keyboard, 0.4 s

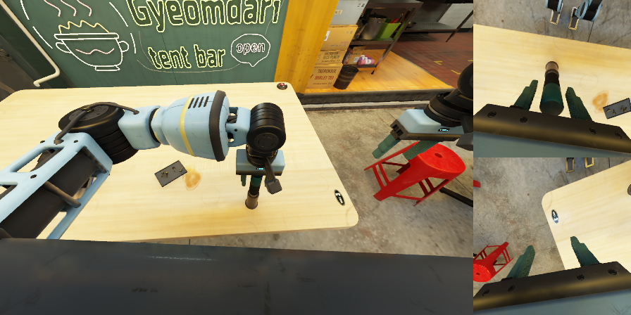R 412 322 257, 0 100 0, -100 0 4, 71. L 55 411 222, 0 100 0, -100 0 3, 56. Base. Camera 574, 0 80 60, 100 0 0

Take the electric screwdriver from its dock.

L> f16
